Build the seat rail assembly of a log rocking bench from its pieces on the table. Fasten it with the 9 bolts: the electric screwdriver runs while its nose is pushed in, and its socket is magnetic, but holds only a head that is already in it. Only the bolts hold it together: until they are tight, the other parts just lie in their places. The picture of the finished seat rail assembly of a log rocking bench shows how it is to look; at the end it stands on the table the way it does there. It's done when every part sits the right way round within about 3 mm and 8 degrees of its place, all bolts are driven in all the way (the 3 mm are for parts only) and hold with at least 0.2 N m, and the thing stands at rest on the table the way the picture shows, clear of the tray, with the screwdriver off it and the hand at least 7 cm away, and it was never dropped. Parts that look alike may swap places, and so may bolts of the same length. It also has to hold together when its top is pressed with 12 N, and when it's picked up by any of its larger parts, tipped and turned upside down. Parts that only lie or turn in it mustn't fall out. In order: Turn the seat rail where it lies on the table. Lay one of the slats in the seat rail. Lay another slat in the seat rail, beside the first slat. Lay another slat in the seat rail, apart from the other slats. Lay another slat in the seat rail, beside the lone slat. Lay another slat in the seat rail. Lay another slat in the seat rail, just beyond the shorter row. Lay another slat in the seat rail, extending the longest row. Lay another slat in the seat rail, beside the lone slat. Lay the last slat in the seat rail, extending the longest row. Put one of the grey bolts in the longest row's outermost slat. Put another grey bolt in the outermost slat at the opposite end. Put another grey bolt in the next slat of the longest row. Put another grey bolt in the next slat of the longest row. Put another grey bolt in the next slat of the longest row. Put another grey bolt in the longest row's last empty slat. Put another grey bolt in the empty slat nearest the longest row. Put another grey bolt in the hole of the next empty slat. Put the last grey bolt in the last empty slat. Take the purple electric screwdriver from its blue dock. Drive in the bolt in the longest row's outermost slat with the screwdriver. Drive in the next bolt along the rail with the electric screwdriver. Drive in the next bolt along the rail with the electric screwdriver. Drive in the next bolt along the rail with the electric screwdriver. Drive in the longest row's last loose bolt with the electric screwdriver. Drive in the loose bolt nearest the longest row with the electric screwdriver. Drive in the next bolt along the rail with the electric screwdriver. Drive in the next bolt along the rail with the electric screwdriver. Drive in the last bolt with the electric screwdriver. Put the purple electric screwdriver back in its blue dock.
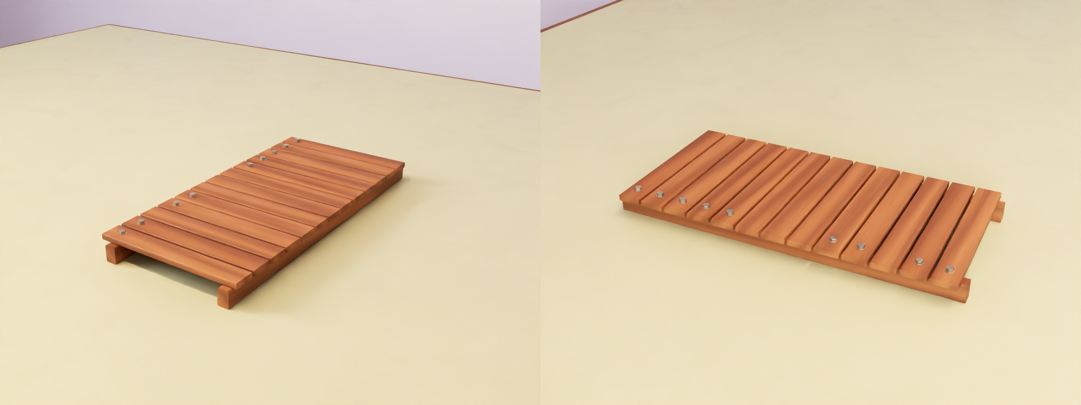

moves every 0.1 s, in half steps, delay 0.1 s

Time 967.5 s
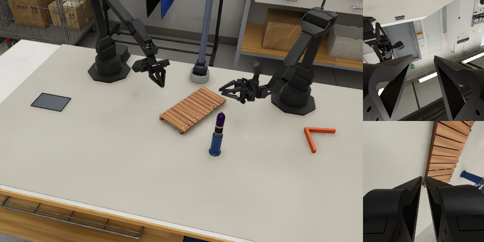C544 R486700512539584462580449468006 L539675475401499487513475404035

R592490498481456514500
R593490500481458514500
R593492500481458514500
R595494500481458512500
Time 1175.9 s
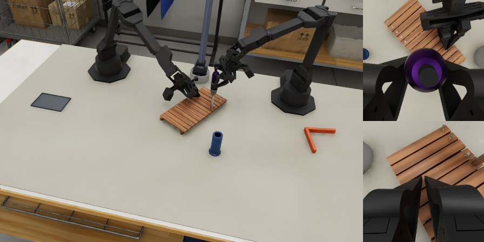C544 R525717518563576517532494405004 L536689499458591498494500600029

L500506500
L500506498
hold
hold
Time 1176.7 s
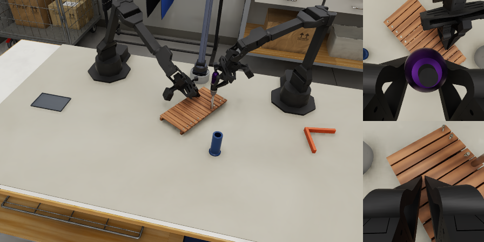C544 R525717518563576517532494405004 L536689499458591498494500600029

hold
hold
L502506500500502498500
hold
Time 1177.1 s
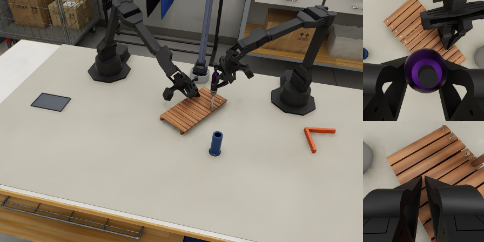C544 R525717518563576517532494405004 L536689498458591498494500600029

L500506500
hold
L500508500
hold
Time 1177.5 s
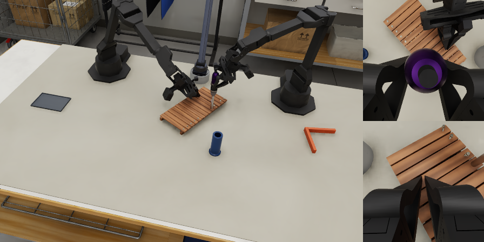C544 R525717518563576517532494405004 L536689498458591498494500600029

hold
hold
hold
hold
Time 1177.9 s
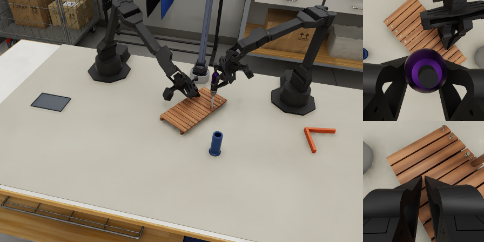C544 R525717518563576517532494405004 L536690498458591498494500600029

hold
hold
hold
hold
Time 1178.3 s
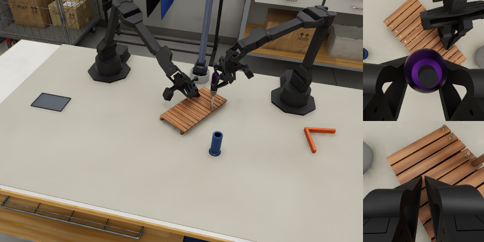C544 R525717518563576517532494405004 L536690498458591498494500600029

hold
hold
hold
hold
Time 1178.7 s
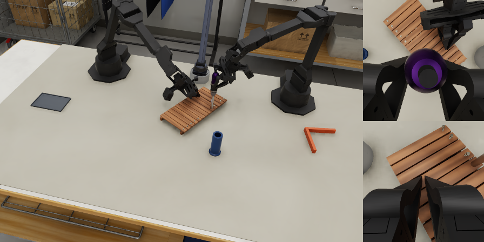C544 R525717518563576517532494405004 L536690498458591498494500600029

hold
hold
hold
hold
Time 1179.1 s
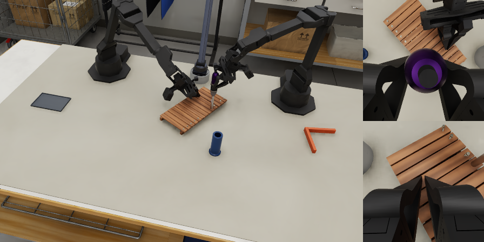C544 R525717518563576517532494405004 L536690498458591498494500600029

hold
hold
hold
hold
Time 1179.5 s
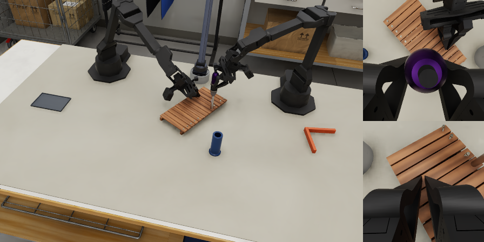C544 R525717518563576517532494405004 L536690498458591498494500600029

hold
hold
hold
hold
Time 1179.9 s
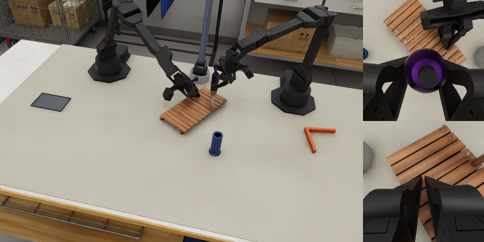C544 R525717518563576517532494405004 L536690498458591498494500600029

hold
hold
hold
hold
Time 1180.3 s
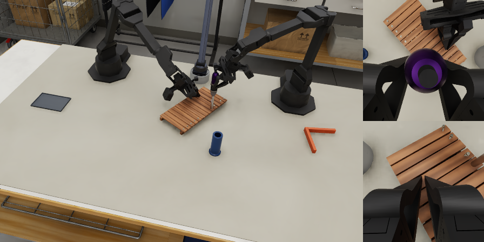C544 R525717518563576517532494405004 L536690498458591498494500600029

hold
hold
hold
hold
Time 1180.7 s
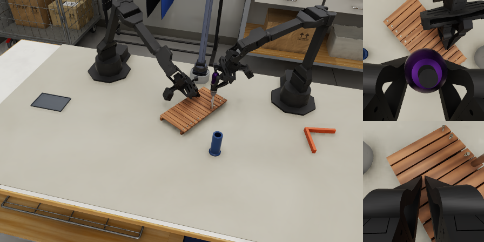C544 R525717518563576517532494405004 L536690498458591498494500600029

hold
hold
hold
hold
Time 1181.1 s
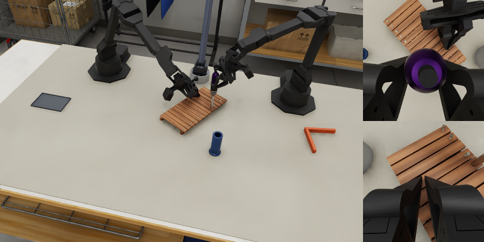C544 R525717518563576517532494405004 L536690498458591498494500600029

hold
hold
hold
hold
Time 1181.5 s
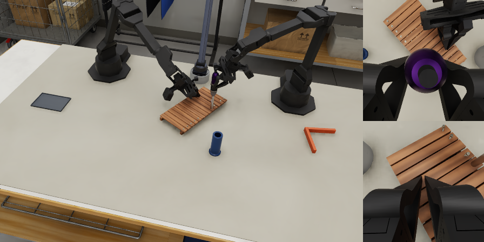C544 R525717518563576517532494405004 L536690498458591498494500600029

hold
hold
hold
hold
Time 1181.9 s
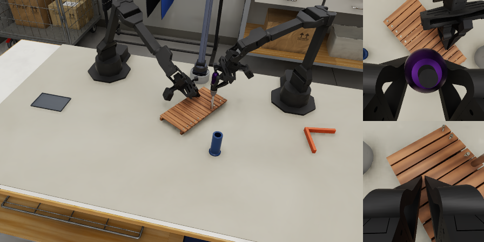C544 R525717518563576517532494405004 L536690498458591498494500600029

hold
hold
hold
hold
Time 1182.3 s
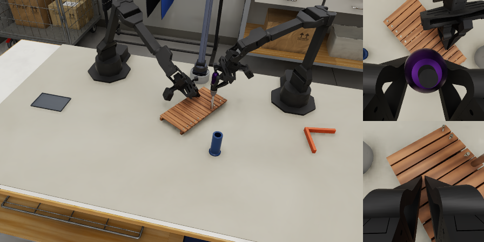C544 R525717518563576517532494405004 L536690498458591498494500600029

hold
hold
hold
hold
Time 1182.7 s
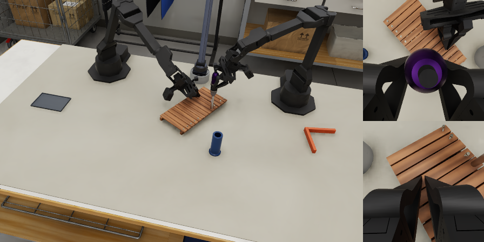C544 R525717518563576517532494405004 L536690498458591498494500600029

L498502500
L494480497498500504500
L491460495497500510500
L491452495
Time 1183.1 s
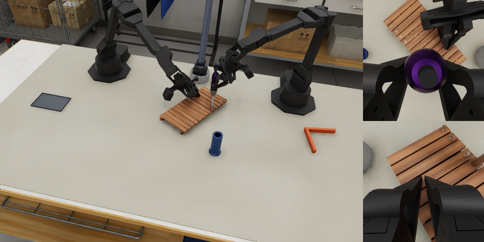C544 R525717518563576517532494405004 L536689498459591498494499600029

L492446497
L494436499
L498428502
L507430509
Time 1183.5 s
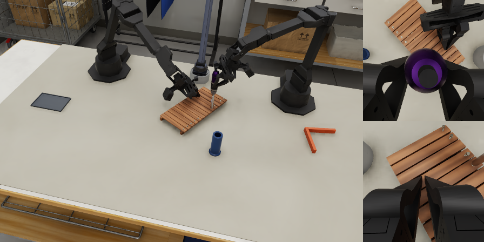C544 R525717518563576517532494405004 L536687499459591498494499600029

L512438517
L514450521
L514464523497500510500
L512478519
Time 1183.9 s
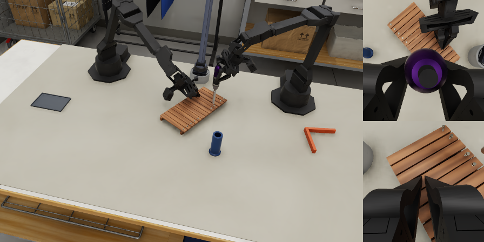C544 R525717518563576517532494405004 L538681501457590498494500600029

L507482511497500508500
hold
L500478502
hold
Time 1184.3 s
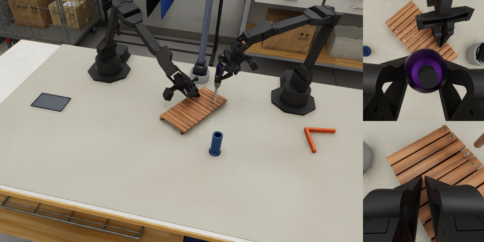C544 R525717518563576517532494405004 L539682502457590497494500600029

hold
hold
hold
hold
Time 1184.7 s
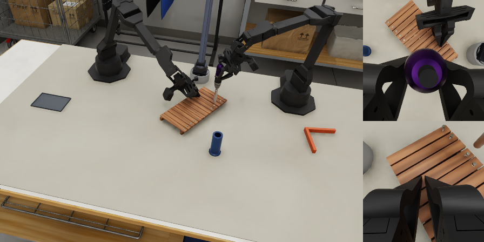C544 R525717518563576517532494405004 L539682502457590497494500600029

hold
hold
hold
hold
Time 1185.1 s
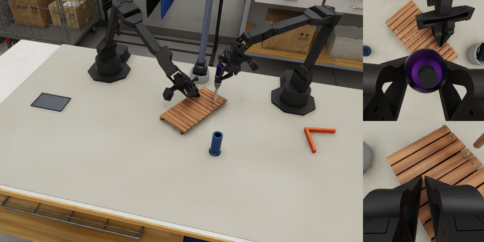C544 R525717518563576517532494405004 L539682502457590497494500600029

hold
hold
hold
hold
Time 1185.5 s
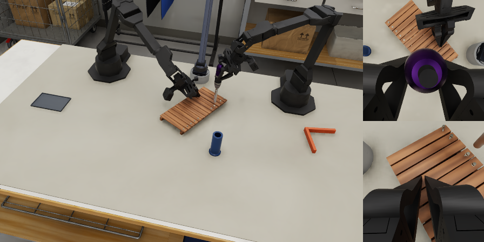C544 R525717518563576517532494405004 L539682502457590497494500600029

hold
hold
hold
hold
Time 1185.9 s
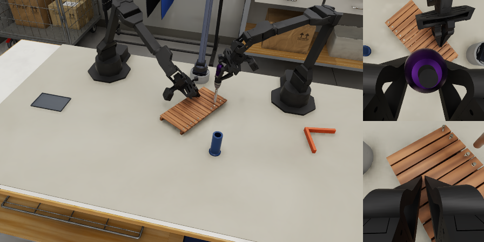C544 R525717518563576517532494405004 L539682502457590497494500600029

hold
hold
hold
hold
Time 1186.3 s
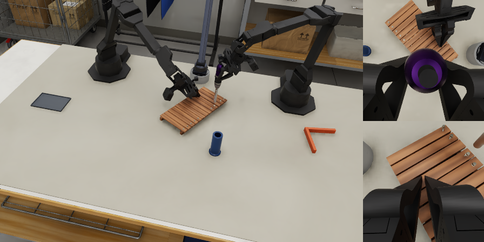C544 R525717518563576517532494405004 L539682502457590497494500600029

hold
hold
hold
hold
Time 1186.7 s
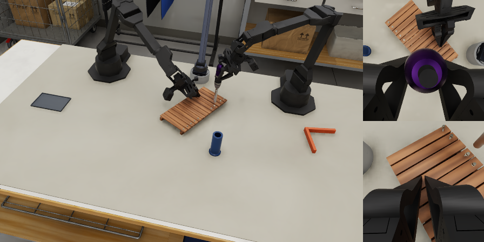C544 R525717518563576517532494405004 L539682502457590497494500600029

hold
hold
hold
hold
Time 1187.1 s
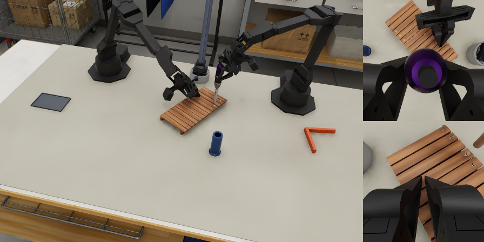C544 R525717518563576517532494405004 L539682502457590497494500600029

hold
hold
hold
hold
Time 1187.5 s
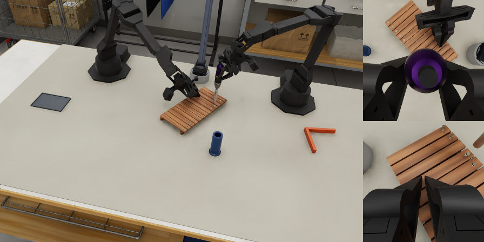C544 R525717518563576517532494405004 L540682502457590497494500600029

hold
hold
hold
hold
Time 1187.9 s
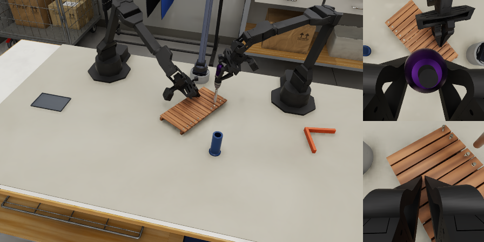C544 R525717518563576517532494405004 L540682502457590497494500600029

hold
hold
hold
hold
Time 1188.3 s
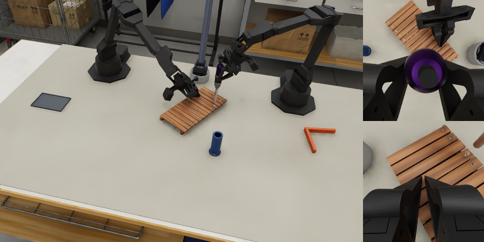C544 R525717518563576517532494405004 L540682502457590497494500600029

hold
hold
hold
hold
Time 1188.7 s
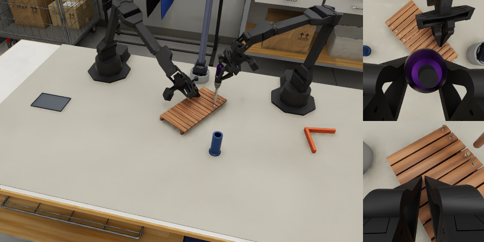C544 R525717518563576517532494405004 L540682502457590497494500600029

hold
L496478500
L494490501499500506500
L494500499
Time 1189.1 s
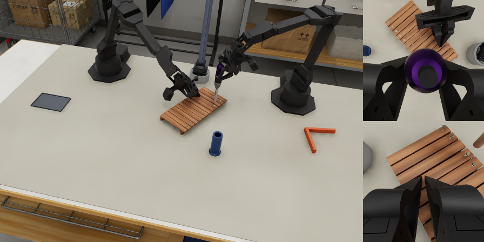C544 R525717518563576517532494405004 L539682502457590497494500600029

L494506501500502504500
L496510500
L498510498
L498510496
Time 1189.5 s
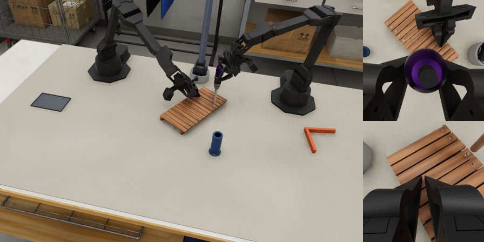C544 R525717518563576517532494405004 L539684503456590498495500600029

L498506498500498502500
L498502498
L500498498498498500500
L500496496
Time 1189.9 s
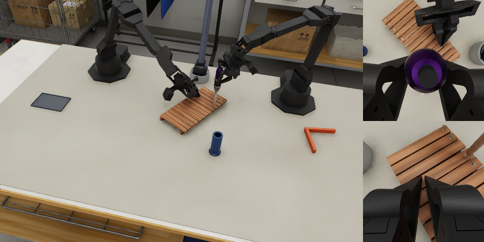C544 R525717518563576517532494405004 L540687502457590498495500600029

L499494494496500500500
hold
L498494498498502502500
L496494500500502502500
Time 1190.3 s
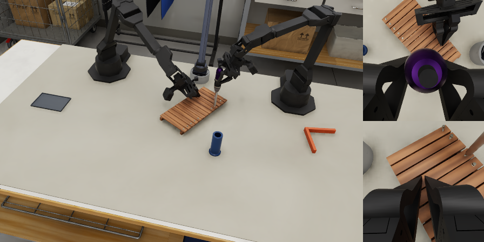C544 R525717518563576517532494405004 L540687502457590497494500600029

L496494504
L497496506502500502500
L497496508504500502500
hold
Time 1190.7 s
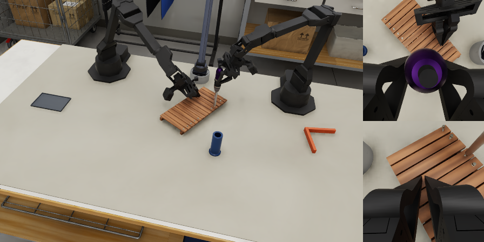C544 R525717518563576517532494405004 L540687503457590498495500600029

L500496504
L502498502502498500500
L504498498500498500500
L504498496498498498500
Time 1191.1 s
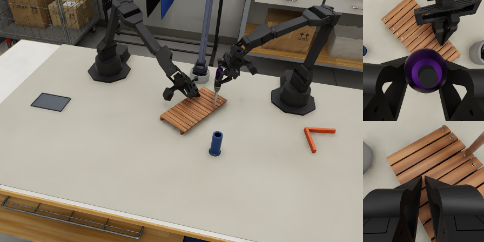C544 R525717518563576517532494405004 L540687502457590498495500600029

L503496494496500498500
hold
L500496498498502500500
L498496500500500502500
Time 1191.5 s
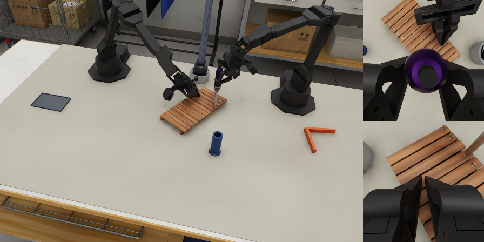C544 R525717518563576517532494405004 L540687503457590498495500600029

L498496502
L496496504
L498496504502500502500
hold
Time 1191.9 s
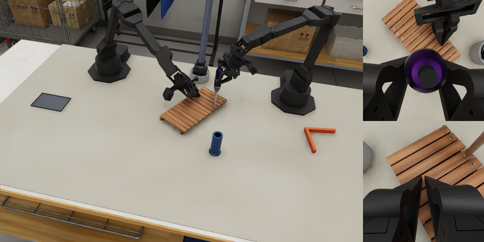C544 R525717518563576517532494405004 L540687503457590498495500600029

hold
hold
hold
hold
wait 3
